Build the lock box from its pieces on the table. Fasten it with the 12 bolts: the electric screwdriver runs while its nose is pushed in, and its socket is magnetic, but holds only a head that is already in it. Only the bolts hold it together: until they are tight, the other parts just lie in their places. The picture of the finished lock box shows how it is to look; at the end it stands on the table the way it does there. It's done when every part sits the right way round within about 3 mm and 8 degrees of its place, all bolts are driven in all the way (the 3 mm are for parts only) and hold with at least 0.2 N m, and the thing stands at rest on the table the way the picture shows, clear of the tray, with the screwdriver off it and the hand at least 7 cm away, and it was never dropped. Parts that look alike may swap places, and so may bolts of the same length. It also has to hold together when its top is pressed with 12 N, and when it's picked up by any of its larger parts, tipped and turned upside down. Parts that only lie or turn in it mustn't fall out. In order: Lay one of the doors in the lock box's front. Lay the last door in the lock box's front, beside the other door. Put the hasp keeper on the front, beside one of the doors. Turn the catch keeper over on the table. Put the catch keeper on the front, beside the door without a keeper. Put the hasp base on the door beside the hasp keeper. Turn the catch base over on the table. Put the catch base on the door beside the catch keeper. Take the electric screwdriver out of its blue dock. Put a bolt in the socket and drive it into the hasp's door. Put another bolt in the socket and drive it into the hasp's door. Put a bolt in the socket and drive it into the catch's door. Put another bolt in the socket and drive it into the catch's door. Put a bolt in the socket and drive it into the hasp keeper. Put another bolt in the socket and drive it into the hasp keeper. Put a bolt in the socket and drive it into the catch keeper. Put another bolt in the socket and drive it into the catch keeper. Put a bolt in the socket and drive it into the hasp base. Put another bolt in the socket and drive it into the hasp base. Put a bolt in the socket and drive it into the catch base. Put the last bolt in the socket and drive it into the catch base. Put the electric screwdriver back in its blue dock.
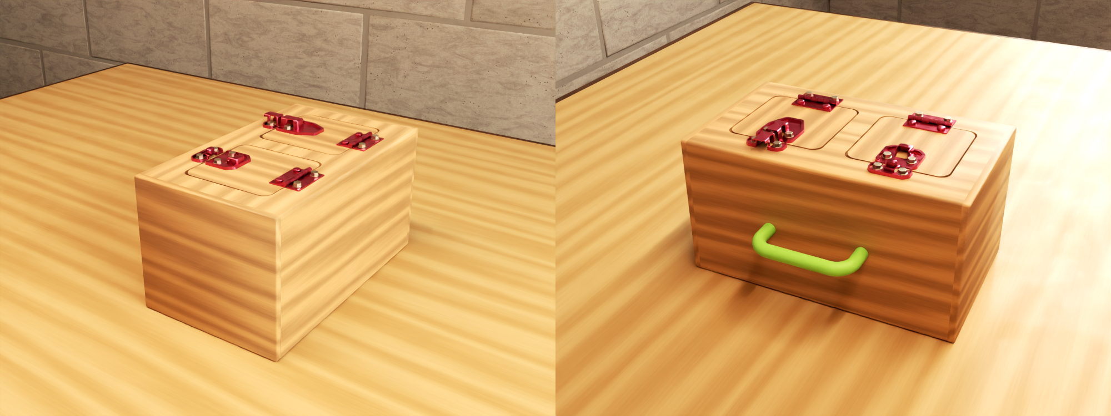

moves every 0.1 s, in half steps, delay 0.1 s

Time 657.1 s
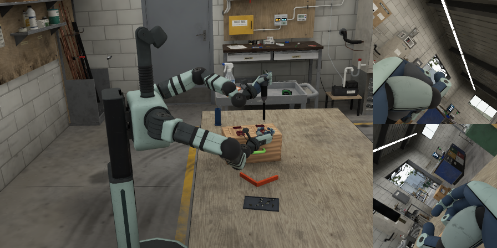C520 R586663668519474595598508482005t515527590i515551592m505536562r492534555e530644574 L594597673591468473481526405000t533447586i517469567m505473563r493476558e508601720

R485540418460498505500r500500497 L432444523501516502500
R485544412453500505500t501505498i501495498m500500497 L429444526500518500500
R489544411451500506500t500496502i499504503m500500502r500500502 L430444525500518500500
R491546410449500506500m500500502 L432446525500518500500
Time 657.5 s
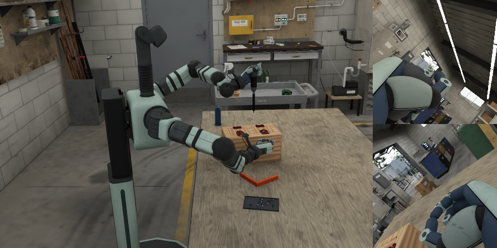C520 R583673651520504598598507480000t515533588i516545588m505536559r492534552e520634558 L580586678587469463470526408000t533447586i517469567m504473562r493476557e501596736

R491546410449500506500e444468441 L432446525500520500500
R491544410450500508500m500500502 L432446523500520500500e462496555
R491544410448500509500i500501500 L432446523500518500500
R492546412448502509500 L434446522500518500500
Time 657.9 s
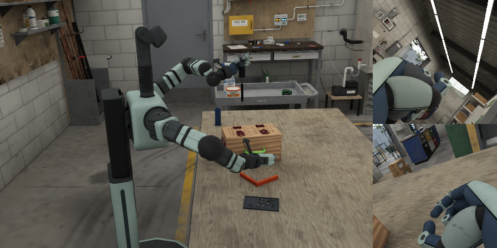C520 R582683634519536591597505478002t515528590i515550592m505536561r492534555e511630549 L568576682582469452459526413000t533447586i517469567m504473562r493476557e495596747

R490548415450502508500 L439454525500518500500m501489481
R489546417448502509500 L446466527500518500500
R488546415449502511500 L461488528501518502500
R488546413451502510500 L477510531501518502500
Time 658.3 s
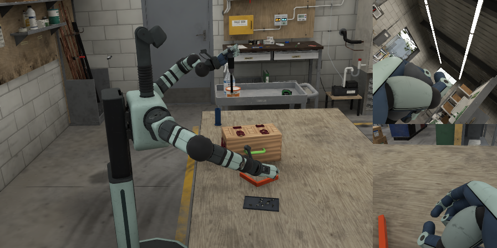C520 R580696612516571568597502475003t515528590i515550592m505536562r492534555e502627542 L555567687574468441447526420000t533447586i517469567m505473562r493476557e484597760

R490544419454502509500 L491528535500518500500
R494538432461502509500 L504540537500516500500
R494534443466502507500 L512546536500514500500
R496532451472502505500 L517556537500514500500
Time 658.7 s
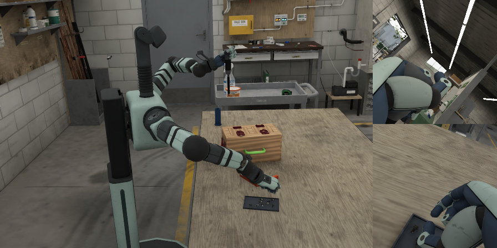C520 R578705596512588546596501473003t515528590i515550592m505536562r492534555e501626542 L554573693567469433438525426000t533447586i517469567m505473562r493476557e474598768

R494534458477502506500 L516564541500516500500
R494530470482502504500 L515568546499518498500
R497520486490500501500 L516568547499520498500
R497510497 L515568546501520497500m500489481
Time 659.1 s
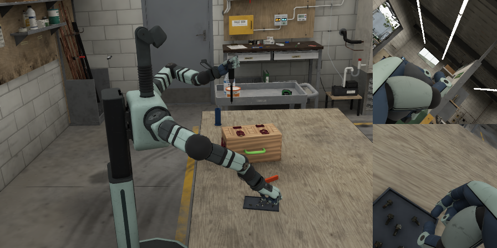C520 R577712586509595530596500472003t515528590i515550592m505536562r492534555e503626543 L558586701560469426430525433000t533447586i517469567m505473562r493476557e471609774

R497502499498500501500 L515568544502518499500
L515570539500518500500
R498498501 L518572540500518500500r501487484
L516574541500518500500e501542504
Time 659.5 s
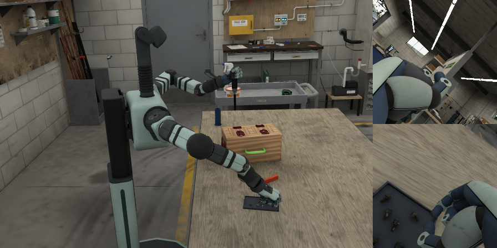C520 R577714586508596528596500472003t515528590i515550592m505536562r492534555e504626543 L562602710549469419422526443000t533447586i517469566m504473562r493476557e468619778

L514570542500518500500
L512562536500516500500
L509550527502512499500
L508536516503508501500
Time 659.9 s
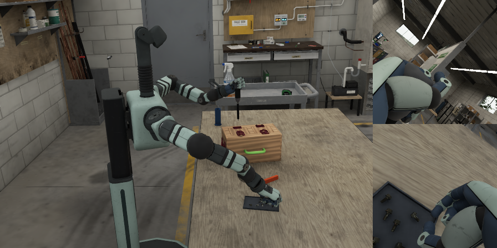C520 R577714586508596528596500472003t515528590i515550592m505536562r492534555e504626543 L565617719538468413415526453000t533447586i517469566m504473562r493476557e469626778

L503520508
L499508503
Lm501489481
hold
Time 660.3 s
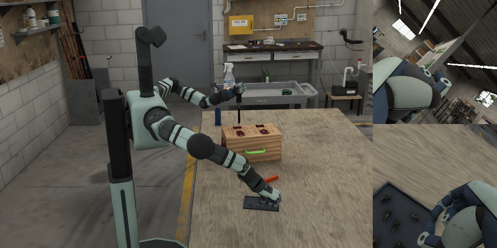C520 R577714586508596528596500472003t515528590i515550592m505536562r492534555e504626543 L566623721535469412414526457000t533447586i517469566m504473562r493476557e470629778

L498498501500500500500
hold
hold
hold
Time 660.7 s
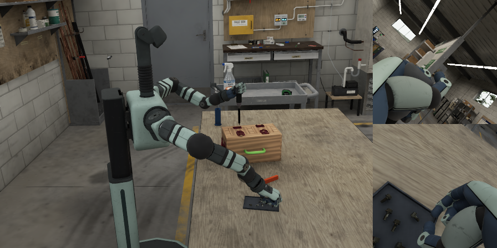C520 R577714586508596528596500472003t515528590i515550592m505536562r492534555e504626543 L566623721535469412414526457000t533447586i517469566m505473562r493476557e470629777

hold
Lt495489494
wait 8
Lm500489482
Lt496489494
hold
hold
Lt496489493
hold
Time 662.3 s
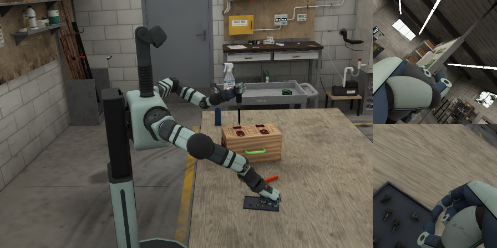C520 R577714586508596528596500472003t515528590i515550592m505536562r492534555e504626543 L566623721535469412414526457000t533447587i517469566m504473562r493476557e470629777

hold
hold
Lr501487485
hold
Lm501489482
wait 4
L497498499
L497500499r501487484
L497504499
L500508500
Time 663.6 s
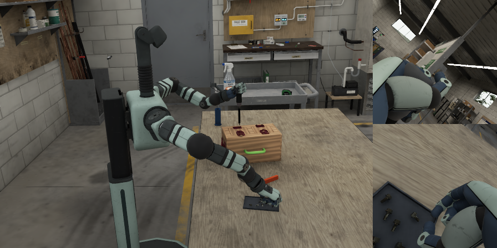C520 R577714586508596528596500472003t515528590i515550592m505536562r492534555e504626543 L566623721535469412414526457000t533447587i517469566m505473562r493476558e470629777

L500506500
L498504501
L497500499
hold
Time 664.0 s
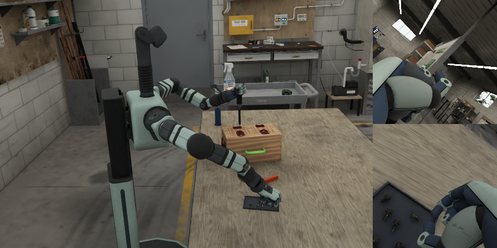C520 R577714586508596528596500472003t515528590i515550592m505536562r492534555e504626543 L567625721535469412414526457000t533447587i517469566m505473562r493476557e471630777

hold
hold
Lm500489482
hold
hold
hold
hold
hold
hold
hold
hold
hold
hold
hold
Lm501489482r500488484
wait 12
Lr501487484
hold
hold
L496498501m500489482
L496500501
L496502501
L498502501
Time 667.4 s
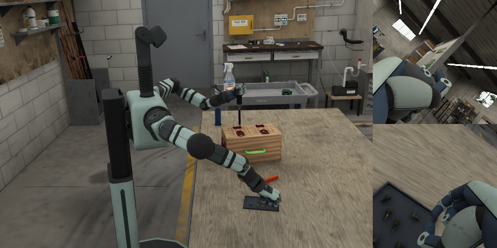C520 R577714586508596528596500472003t515528590i515550592m505536562r492534555e504626543 L567625721535469412414526457000t533447587i517469566m504473562r493476557e471630777

L498502501
L496502499
hold
hold
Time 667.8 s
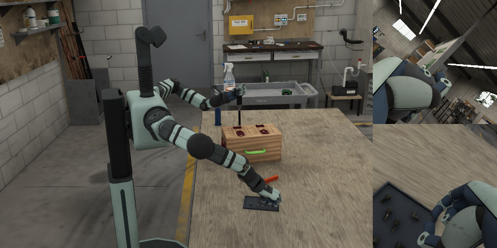C520 R577714586508596528596500472003t515528590i515550592m505536562r492534555e504626543 L567626721535469412414526457000t533447587i517469566m504473562r493476557e471630777

hold
hold
hold
hold
Lm501489482
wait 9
Lr502487483
hold
hold
hold
hold
hold
hold
Lr501487483
hold
hold
hold
hold
hold
hold
hold
hold
Lm500489483
L496498501
hold
L496502501r500488483
L498504501
L497506499
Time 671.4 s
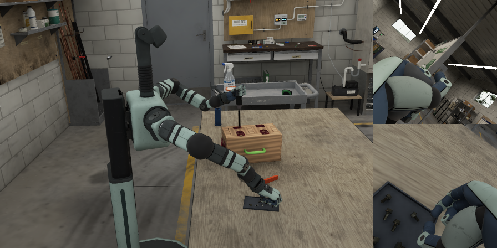C520 R577714586508596528596500472003t515528590i515550592m505536562r492534555e504626543 L567627721535469412414526457000t533447587i517469566m504473562r492476557e471631777

L497504499502500499500
L497508499
L500510500m500489482
L500512500
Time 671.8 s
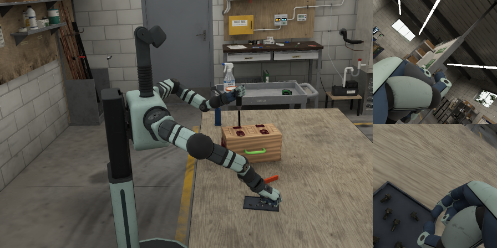C520 R577714586508596528596500472003t515528590i515550592m505536562r492534555e504626543 L566627721535469412414527457000t533447587i517469566m504473562r492476557e471631777

L500512500r501487484
hold
L499510503
L499510503
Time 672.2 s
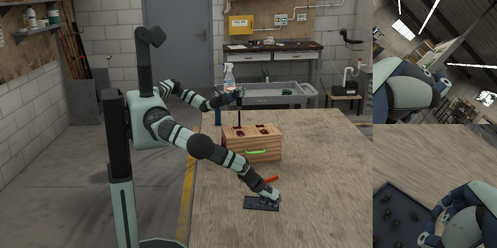C520 R577714586508596528596500472003t515528590i515550592m505536562r492534555e504626544 L566628721535470411414527457000t533447587i517469566m504473562r493476557e472631777

Lm501489482
L501510502
hold
L499510503
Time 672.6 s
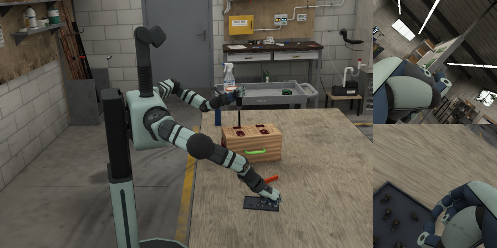C520 R577714586508596528596500472003t515528590i515550592m505536562r492534555e504626544 L566628720535470411414527457000t533447587i517469566m505473562r493476557e472631777

hold
hold
hold
L499510503
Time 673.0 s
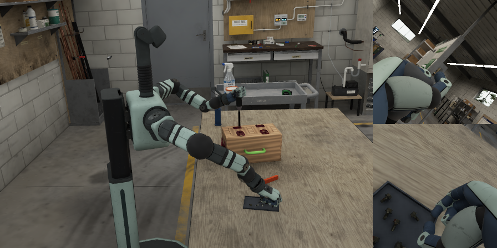C520 R577714586508596528596500472003t515528590i515550592m505536562r492534555e504626544 L566628721535470411414527457000t533447587i517469566m505473562r493476557e472631777

hold
hold
L501510502
L501512502
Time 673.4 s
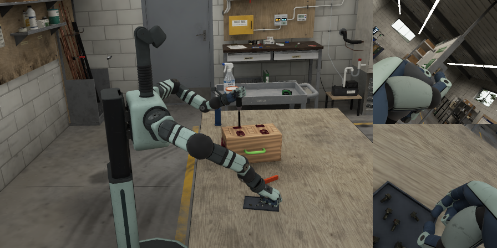C520 R577714586508596528596500472003t515528590i515550592m505536562r492534555e504626544 L566629720535470411414527457000t533447587i517469566m505473562r493476557e472631777

Lm500489482
Lt495489494
L499510503
hold
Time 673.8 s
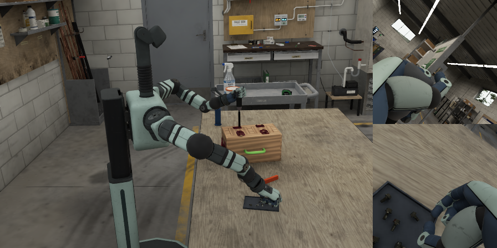C520 R577714586508596528596500472003t515528590i515550592m505536562r492534555e504626544 L566629720535470411414527457000t533447587i517469566m505473562r493476557e472631777

L499510503
hold
hold
L499510503t496489493
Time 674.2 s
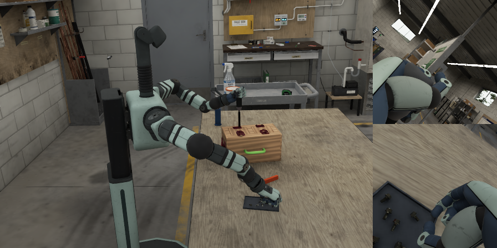C520 R577714586508596528596500472003t515528590i515550592m505536562r492534555e504626544 L566629720535470411414527457000t533448587i517469566m504473562r493476557e472632777

hold
hold
hold
Lr501487485
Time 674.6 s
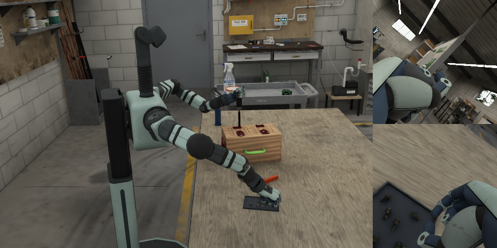C520 R577714586508596528596500472003t515528590i515550592m505536562r492534555e504626544 L566629720535470411414527457000t533447587i517469566m504473562r493476557e472632777

hold
hold
hold
hold
hold
hold
hold
hold
Lm501489482
Lr501487484
hold
Li501494477
Li501495476
hold
hold
Li500494477m500489482
Li500494476
hold
hold
hold
hold
hold
hold
Lr501488484
Li500494476
hold
hold
Li500494477
Li500494476
Li500494477
Li500494476
hold
Lr500488483
hold
hold
hold
hold
hold
hold
hold
Lr501487484
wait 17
R501500504499504498500e505506503 L499508503
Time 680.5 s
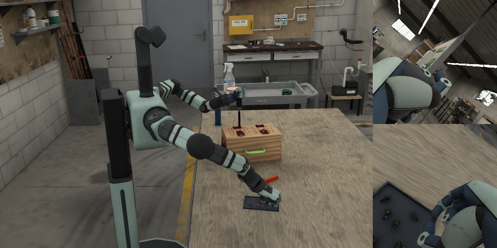C520 R577714586508596528596500472003t515528590i515550592m505536562r492534555e504626544 L566629720535470411414527457000t533447586i517469566m505473562r493476557e472632777

R503504508498508494500 L499504503
R504512511497512492500 L497500505
R507516515497514492500 L497496505
R506520513498512494500 L497494505m500489481
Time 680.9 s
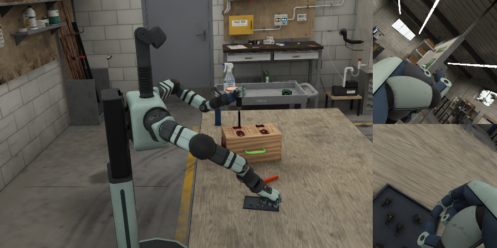C520 R578716588514596525593496464003t515528590i515550592m505536562r492534555e508627546 L566628721535470411414526457000t533447586i517469566m505473562r493476557e471631777

R503518508498510494500 L497490503
R499514504 L496480501
R497510503 L494470500i500494477
R498504501 L494466500i500494476
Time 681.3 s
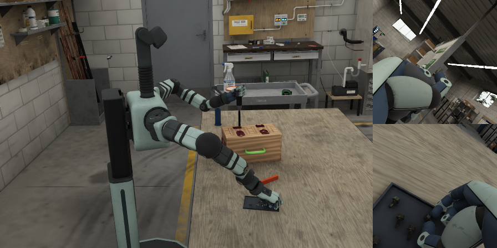C520 R579719589517596524592493460003t515528590i515550592m505536562r492534555e511627548 L567626721535469412414526457000t533447586i517469566m504473562r493476557e471631777

R497504499 L496472501i500494477
L498478501i500494476m501489482r501487485
L500484500i500494477
Rt499500501 L499490498i500494476
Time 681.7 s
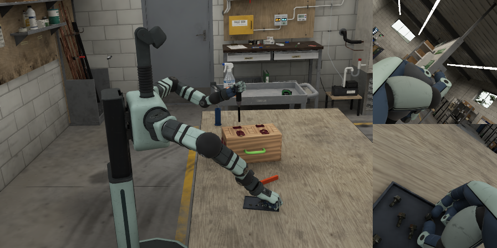C520 R579720589518595524592493460003t515528590i515550592m505536562r492534555e511628549 L566621721535469412414526457000t533447586i517469566m505473562r493476557e470628778

Li500494477
Li500494476
Li500494477
Li500494476
Rt499500501 Li500494477
Rt500500501 Li500494476
Rt500502499i500497499m500500499 Li500494477
Rt501505498i501495498m500500498r500500498 Li500494476
Rt500507497i501493497m500500497 Li500494477
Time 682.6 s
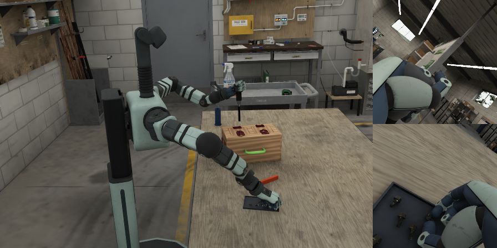C520 R579720589518595524592493460001t515529590i515549591m505536562r492534555e512628549 L566620721535469412414526457000t533447586i517469566m505473562r493476557e469628778

Rt500506498i501494497m500500497r500500497 Li500494476
Ri500497499m500500497 Li500494477r501487484
Rt500502500i500498500m500500497r500500498 Li500494476
Rt501504499i501496499r500500498 Li500494477
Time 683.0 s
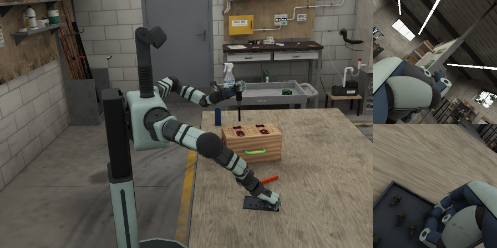C520 R579720589518596524592493460000t515533588i516546590m506536558r492534552e512628549 L566620721535469412414526457000t533447586i517469566m505473562r493476557e469628778

Ri501496498m500500497r500500498 Li500494476
Rt500505499i501495498r500500498 Li500494477
Rt500505498m500500498r500500498 Li500494476
Ri501494497m500501498r500501498 Li500494477
